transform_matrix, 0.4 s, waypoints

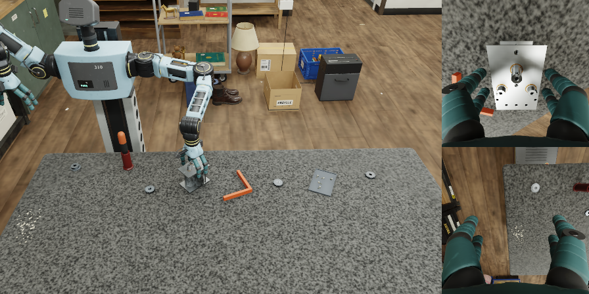R 388 -222 381, 0 0 -100, 0 100 0, 112, tips 19 -66 131, 19 66 131, -19 66 131, -19 -66 131. L 449 456 95, 0 1 -100, -76 -65 -1, 90, tips 19 53 131, 19 -53 131, -19 -53 132, -19 55 131. Base. Camera 1597 554 1146, -77 1 -63, 2 100 0
right matrix: -1.000 0.002 -0.002 0.388 0.002 1.000 0.003 -0.222 0.002 0.003 -1.000 0.381; gripper: 0.112; thumb: 0.019 -0.066 0.131; index: 0.019 0.066 0.131; middle: -0.019 0.066 0.131; ring: -0.019 -0.066 0.131
left matrix: 0.648 -0.762 -0.001 0.449 -0.762 -0.648 0.013 0.456 -0.010 -0.008 -1.000 0.095; gripper: 0.090; thumb: 0.019 0.053 0.131; index: 0.019 -0.053 0.131; middle: -0.019 -0.053 0.132; ring: -0.019 0.055 0.131
base: 0.000 0.000 0.000

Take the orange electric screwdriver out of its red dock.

right matrix: -1.000 0.002 -0.003 0.389 0.002 1.000 0.004 -0.223 0.003 0.004 -1.000 0.381
left matrix: 0.646 -0.763 -0.002 0.449 -0.763 -0.646 0.012 0.456 -0.011 -0.006 -1.000 0.107; gripper: 0.087; thumb: 0.019 0.051 0.131; index: 0.019 -0.052 0.131; middle: -0.019 -0.052 0.132; ring: -0.019 0.051 0.131
